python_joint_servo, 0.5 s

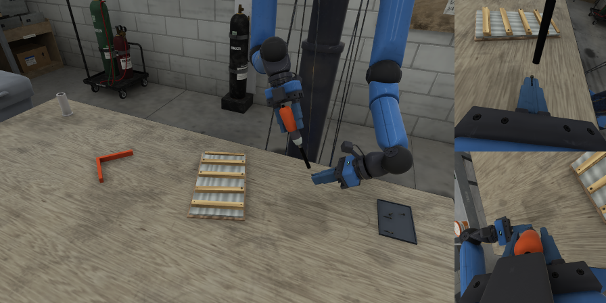R joints -25 5 112 15 -85 33, 497 39 236, 35 44 -82, 1 -88 -47, 39. L joints 14 16 59 52 -92 70, 499 142 78, 0 -81 -59, -100 0 1, 2. Torso joints 762. Base. Camera 1239 183 665, -74 -35 -58, -43 90 1
right.servo_j([-0.432, 0.094, 1.952, 0.261, -1.488, 0.571])
right.gripper.move(0.039)
left.servo_j([0.252, 0.276, 1.037, 0.905, -1.612, 1.220])
left.gripper.move(0.002)
torso.move(0.762)
base.move(0.000, 0.000, 0.000)

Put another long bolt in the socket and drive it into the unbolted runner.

right.servo_j([-0.452, 0.089, 1.911, 0.253, -1.437, 0.577])
right.gripper.move(0.001)
left.gripper.move(0.000)
